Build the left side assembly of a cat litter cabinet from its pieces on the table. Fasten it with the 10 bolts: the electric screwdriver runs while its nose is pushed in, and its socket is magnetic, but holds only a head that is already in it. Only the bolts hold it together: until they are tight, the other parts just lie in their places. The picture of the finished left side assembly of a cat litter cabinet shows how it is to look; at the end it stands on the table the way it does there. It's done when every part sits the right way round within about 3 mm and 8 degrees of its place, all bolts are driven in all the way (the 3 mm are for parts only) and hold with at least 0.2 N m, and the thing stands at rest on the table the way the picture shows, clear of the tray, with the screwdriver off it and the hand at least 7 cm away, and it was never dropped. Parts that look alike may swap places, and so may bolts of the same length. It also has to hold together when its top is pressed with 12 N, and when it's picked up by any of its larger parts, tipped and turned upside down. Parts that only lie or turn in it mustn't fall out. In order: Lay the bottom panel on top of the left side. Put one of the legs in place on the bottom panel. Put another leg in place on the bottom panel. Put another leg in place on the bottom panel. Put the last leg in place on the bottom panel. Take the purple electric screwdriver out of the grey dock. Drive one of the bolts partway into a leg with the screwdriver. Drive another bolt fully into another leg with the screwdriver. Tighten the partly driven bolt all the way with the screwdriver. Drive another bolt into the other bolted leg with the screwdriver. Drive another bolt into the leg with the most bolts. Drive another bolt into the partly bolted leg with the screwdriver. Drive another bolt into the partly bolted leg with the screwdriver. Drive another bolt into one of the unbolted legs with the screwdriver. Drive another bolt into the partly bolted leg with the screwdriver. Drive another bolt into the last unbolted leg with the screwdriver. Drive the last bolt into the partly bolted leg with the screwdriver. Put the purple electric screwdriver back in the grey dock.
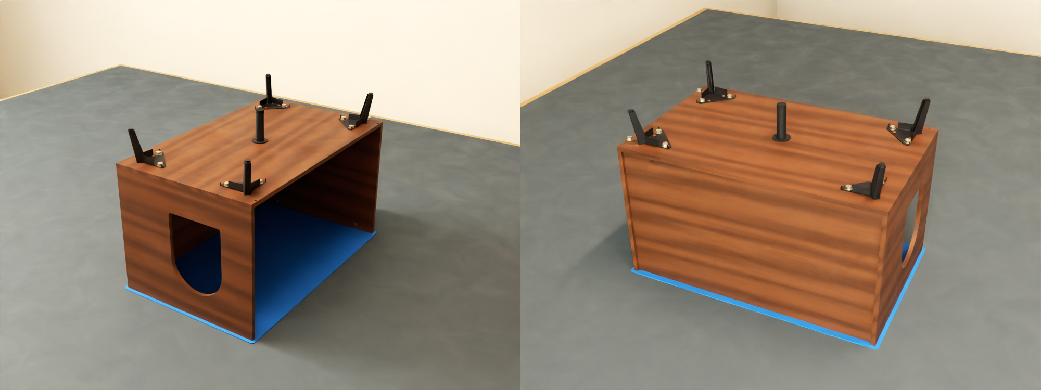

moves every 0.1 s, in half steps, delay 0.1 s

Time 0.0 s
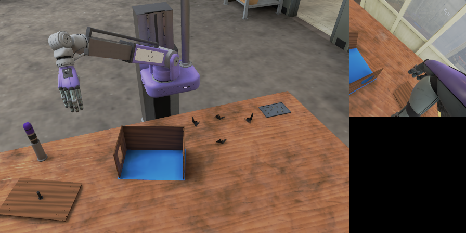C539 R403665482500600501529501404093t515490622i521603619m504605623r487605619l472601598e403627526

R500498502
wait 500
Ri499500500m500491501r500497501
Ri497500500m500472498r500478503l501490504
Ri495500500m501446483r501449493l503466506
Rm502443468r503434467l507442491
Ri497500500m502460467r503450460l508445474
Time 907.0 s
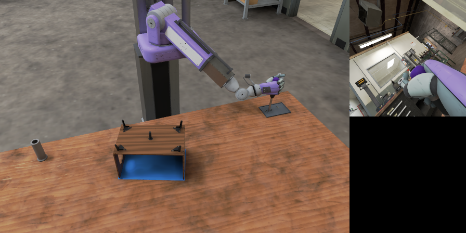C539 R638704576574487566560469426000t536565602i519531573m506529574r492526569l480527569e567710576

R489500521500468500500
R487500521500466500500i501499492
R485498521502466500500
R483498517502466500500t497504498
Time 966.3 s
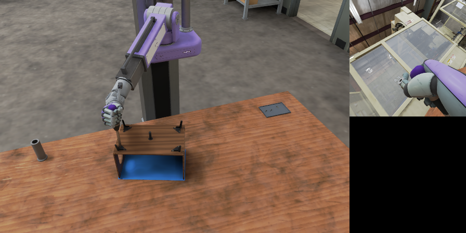C539 R449666455572487432432469434000t536565602i519531574m506529574r492526569l480527568e440678529

Rt498503498m500501498
hold
hold
hold
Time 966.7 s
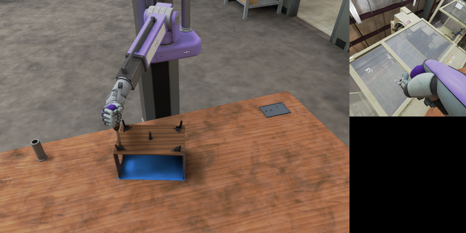C539 R449666455572487432432469434000t536565602i519531574m506529574r492526569l480527568e440678530

hold
Rm500500499
Rr500503485
hold
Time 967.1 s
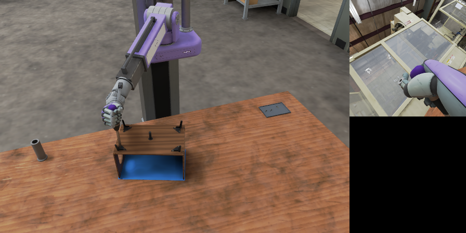C539 R449666455572487432432469434000t536565602i519531574m506529574r492526569l480527568e440678530

R500502500
R500498500498500498500
R500496502500500500500m500499498
R500496502
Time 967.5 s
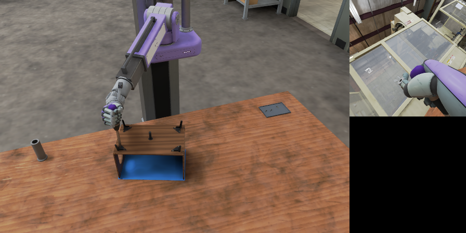C539 R450666455572488432432468434000t536565602i519531573m506529574r492526569l480527569e440678530

R498496502
hold
R498500502498502498500
R500502502m500500499
